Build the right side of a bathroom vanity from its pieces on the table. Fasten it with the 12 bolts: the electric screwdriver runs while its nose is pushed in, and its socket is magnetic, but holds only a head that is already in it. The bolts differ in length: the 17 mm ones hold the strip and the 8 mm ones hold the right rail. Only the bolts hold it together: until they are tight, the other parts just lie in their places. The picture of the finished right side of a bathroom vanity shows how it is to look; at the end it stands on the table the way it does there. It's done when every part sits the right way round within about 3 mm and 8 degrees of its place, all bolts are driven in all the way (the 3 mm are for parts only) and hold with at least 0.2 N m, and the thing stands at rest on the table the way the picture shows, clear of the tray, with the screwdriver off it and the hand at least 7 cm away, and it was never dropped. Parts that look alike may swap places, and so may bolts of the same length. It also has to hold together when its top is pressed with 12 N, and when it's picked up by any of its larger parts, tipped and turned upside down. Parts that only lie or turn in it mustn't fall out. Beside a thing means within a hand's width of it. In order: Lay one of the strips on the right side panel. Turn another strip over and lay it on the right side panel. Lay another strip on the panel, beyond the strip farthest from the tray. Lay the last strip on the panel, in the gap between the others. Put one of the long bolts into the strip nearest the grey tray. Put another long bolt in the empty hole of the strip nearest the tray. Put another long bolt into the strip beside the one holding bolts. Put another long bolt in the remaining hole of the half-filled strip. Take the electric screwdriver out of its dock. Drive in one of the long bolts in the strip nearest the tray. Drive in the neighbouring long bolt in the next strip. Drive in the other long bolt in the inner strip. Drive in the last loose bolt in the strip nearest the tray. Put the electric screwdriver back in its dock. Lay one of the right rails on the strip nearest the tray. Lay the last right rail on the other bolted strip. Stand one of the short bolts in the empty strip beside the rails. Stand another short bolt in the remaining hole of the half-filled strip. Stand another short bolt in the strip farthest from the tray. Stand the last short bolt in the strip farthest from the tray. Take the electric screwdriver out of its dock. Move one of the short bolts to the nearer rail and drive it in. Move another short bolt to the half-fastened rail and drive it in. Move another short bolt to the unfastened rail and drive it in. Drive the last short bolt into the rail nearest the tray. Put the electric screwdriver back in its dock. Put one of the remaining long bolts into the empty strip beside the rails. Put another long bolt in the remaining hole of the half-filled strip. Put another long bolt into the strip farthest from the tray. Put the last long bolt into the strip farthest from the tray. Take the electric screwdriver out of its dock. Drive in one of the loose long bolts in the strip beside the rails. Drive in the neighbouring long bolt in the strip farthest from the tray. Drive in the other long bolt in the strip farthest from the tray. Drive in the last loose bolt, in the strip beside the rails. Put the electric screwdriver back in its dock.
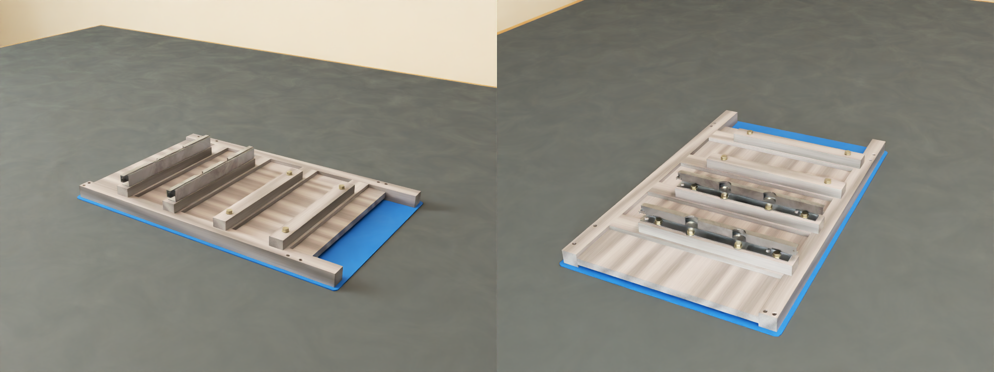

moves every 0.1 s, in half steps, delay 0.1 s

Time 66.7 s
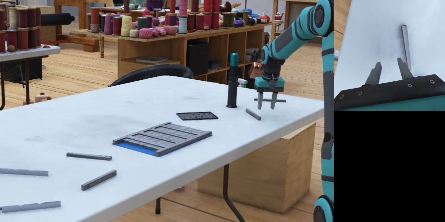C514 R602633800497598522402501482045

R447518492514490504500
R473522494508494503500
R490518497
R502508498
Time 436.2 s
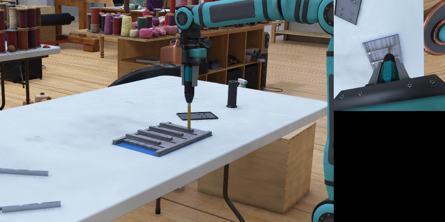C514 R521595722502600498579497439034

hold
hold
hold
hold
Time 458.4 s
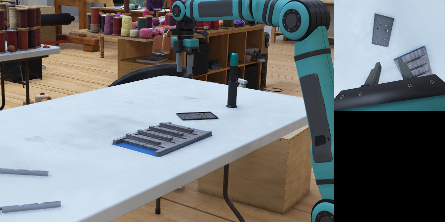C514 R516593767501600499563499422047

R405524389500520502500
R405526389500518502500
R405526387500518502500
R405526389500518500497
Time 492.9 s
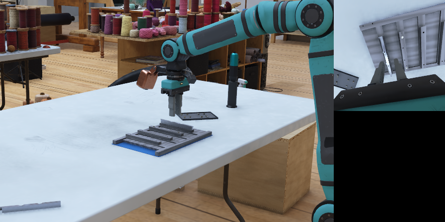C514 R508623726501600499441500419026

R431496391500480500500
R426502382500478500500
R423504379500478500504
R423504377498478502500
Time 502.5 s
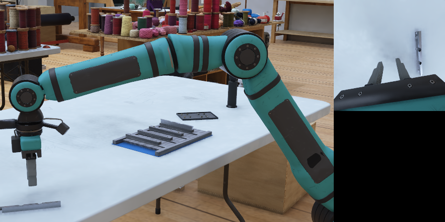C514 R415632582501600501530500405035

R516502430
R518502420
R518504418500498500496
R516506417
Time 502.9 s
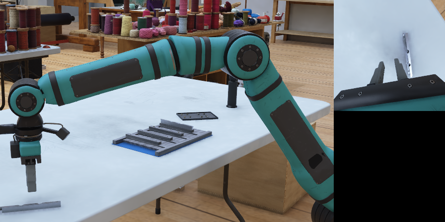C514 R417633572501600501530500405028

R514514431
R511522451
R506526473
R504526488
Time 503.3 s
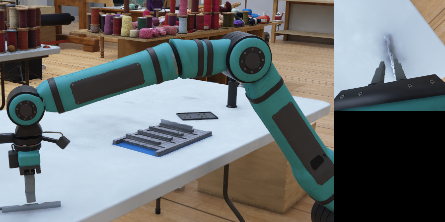C514 R419635561501600501531501405024

R503518494
R504510499
hold
hold
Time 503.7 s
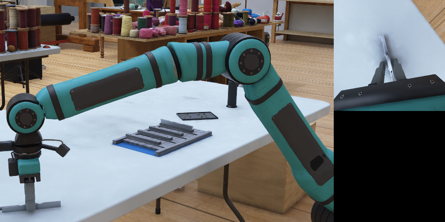C514 R420639559501600501531500405024

hold
R502496500500500500476
hold
hold
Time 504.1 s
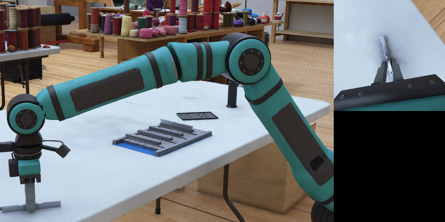C514 R420639559501600501531500405007

hold
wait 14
R502490502
R503474505
R510458516500502500500
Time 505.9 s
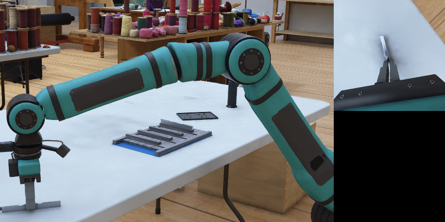C514 R420639559501600501531500405005

R524450540500508500500
R540454569500512500500
R556466597500518500500
R564480617500520500500
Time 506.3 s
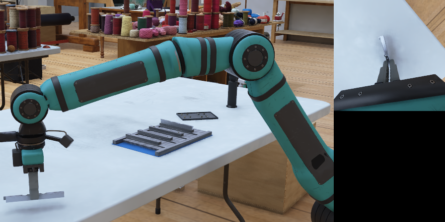C514 R422633564501600501528500404005

R569488625500522500500
R568490629500522500500
R570490630500522500500
R572490630500522500500
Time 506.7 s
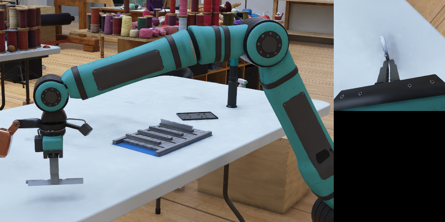C514 R432631582501600500517500401005

R572490632502522500500
R572488632502522500500
R570488632502522500500
R570488630500522500500
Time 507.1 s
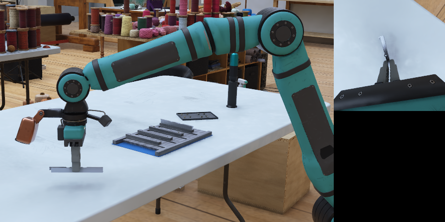C514 R442630603501600500505500400005

R570488630500524500500
R570490628500524498500
R570492628502522498500
R570492628502522498500
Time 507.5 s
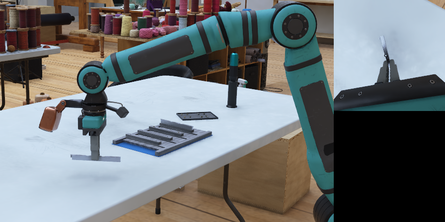C514 R452629623501600499492499400005

R570492630502522500500
R570490630502522500500
R570490630502522500500
R570490630500522500500
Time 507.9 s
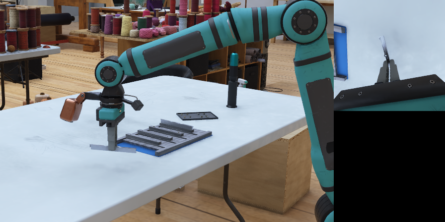C514 R463628643501600499480500402005

R572490630500522500500
R572492630500522498500
R572492630502522498500
R572492630502524498500
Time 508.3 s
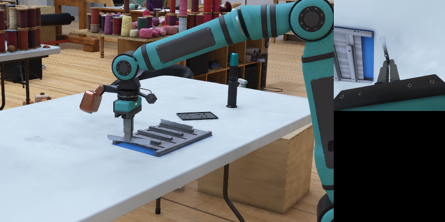C514 R473627663501600499468499405005

R570492630502524500500
R570490632502522500500
R568490631502522500500
R568492631502522498500
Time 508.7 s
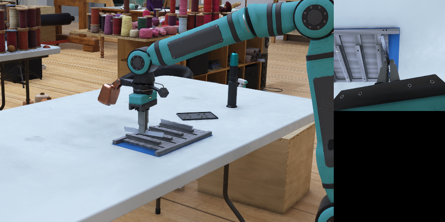C514 R484626684501600499456499410005

R568494629500522498500
R567498625500522498500
R560504612500520500500
R549512590502516500500
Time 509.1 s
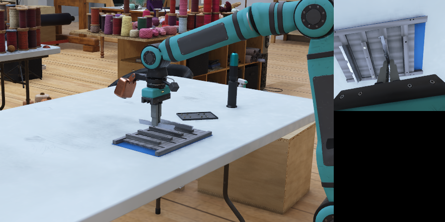C514 R494626704502600498446499416005

R533524562
R519528535
hold
R503510505
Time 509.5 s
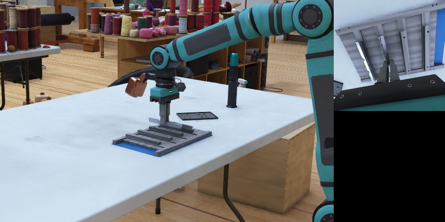C514 R500629716501600499440500420005

R502502500
hold
hold
hold
hold
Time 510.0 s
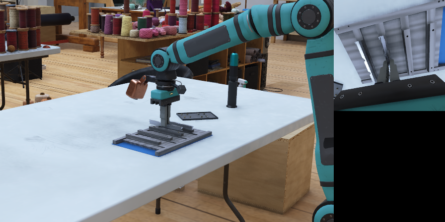C514 R500631717501600499440500420005

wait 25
R502500498
R502504498
R504506499502502502500
R504508499
R504506499
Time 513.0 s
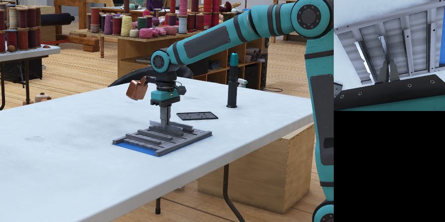C514 R500632716501600499440500420005

R502506498
hold
R500502498
R500502498
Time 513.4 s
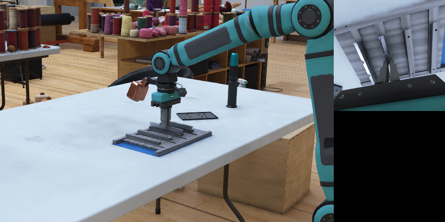C514 R501633716501600500439500420005

hold
R500502500
hold
hold
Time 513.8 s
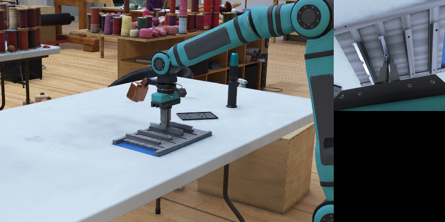C514 R501633716501600499440500420005

hold
hold
R500498498500500500500
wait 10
R502498498
R502498498500500502500
R502500498
hold
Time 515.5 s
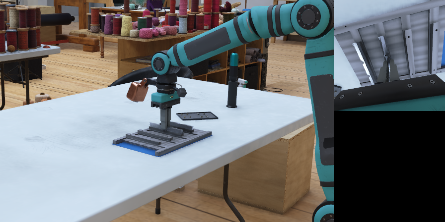C514 R501633716501600499440500420005

hold
R500500500
R500500502
hold
hold
R502500500502500500500
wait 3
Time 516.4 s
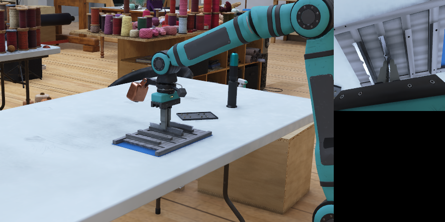C514 R500633716501600499440500420005

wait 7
R502500500502500500521
hold
hold
hold
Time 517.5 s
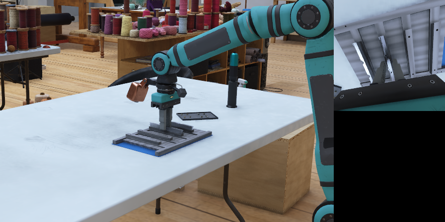C514 R501634717501600499440500420026

hold
R500490498
R500482498
R500470498
R502464498
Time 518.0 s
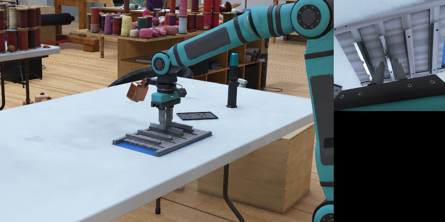C514 R501633717501600500440500420026

R502466498
R502472498
R500480498
hold
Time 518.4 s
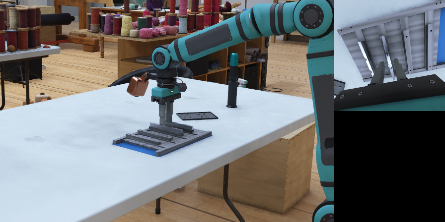C514 R501628716501600500440500420026

hold
R502496500
hold
hold
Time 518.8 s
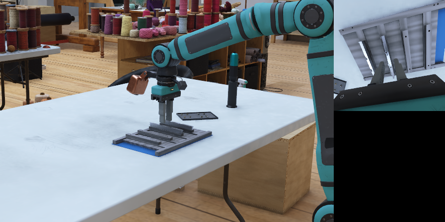C514 R501627716501600500440500420026

hold
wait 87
R500496498500500500495
R500488498
R502478498500500500494
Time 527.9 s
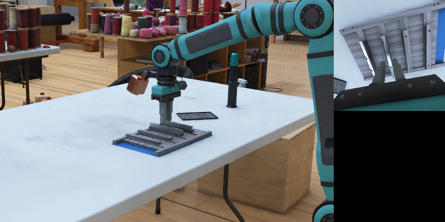C514 R501627716501600500440500420021

R502466498
R502460498500500500497
R502462498
R500470500
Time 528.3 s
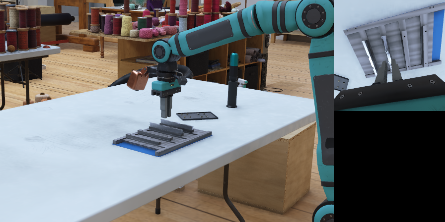C514 R501622716501600500440500420013

R500480500
hold
hold
hold
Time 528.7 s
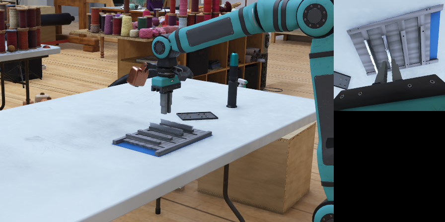C514 R501619716501600500440500420013

R502498498
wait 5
B501497500
B502489500
B503479500
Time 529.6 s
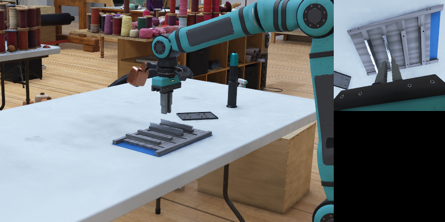C514 R501619717501600500440501420013

B505470500
B507462500
B508455500
B509448499
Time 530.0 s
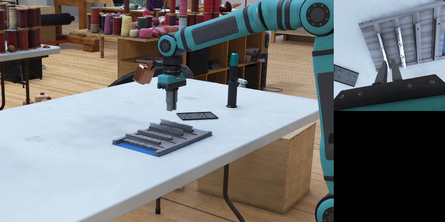C514 R507619730501600500440501420013

B511442499
B512436500
B512433500
B512431499
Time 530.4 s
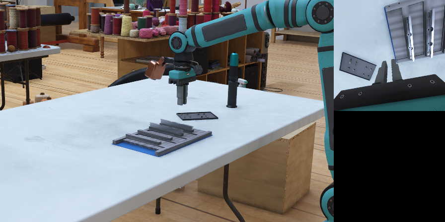C514 R517619754501600500440501420013

B512430499
B512430500
B512432500
B512436499
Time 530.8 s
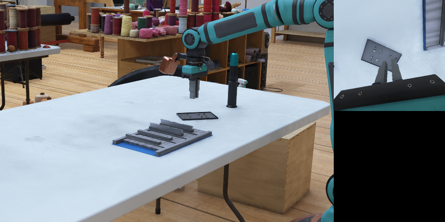C514 R530619781501600500440500420013

B511440499
B510445500
B508451500
B507458499
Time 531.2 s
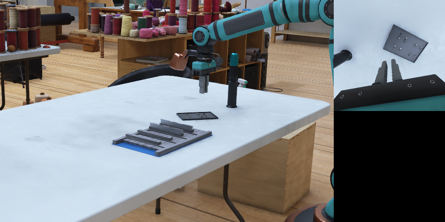C514 R540619805501600500439500420013

B506466499
B505475500
B503485500
B501494500
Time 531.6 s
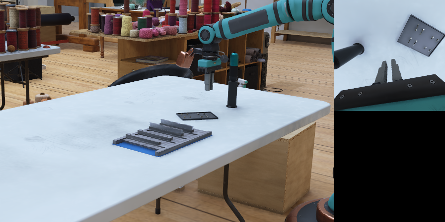C514 R546619818501600500439500421013

hold
hold
hold
hold
hold
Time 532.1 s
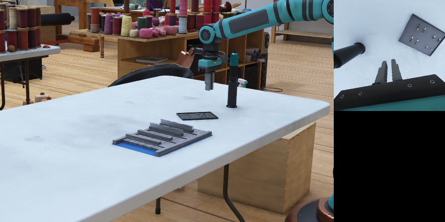C514 R546619818501600500439500421013

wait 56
R500496498
R497484493503502505500
R490476482507508509500
R477484462517518519500
R464502440528528530500
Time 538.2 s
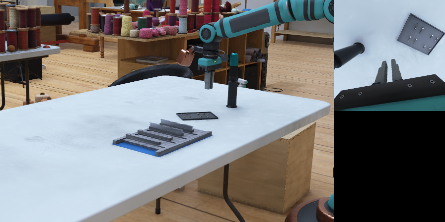C514 R545617817499600502438500422013

R451520422539538538500
R444530411547542541500
R448528415545540539500
R456524427539534534500
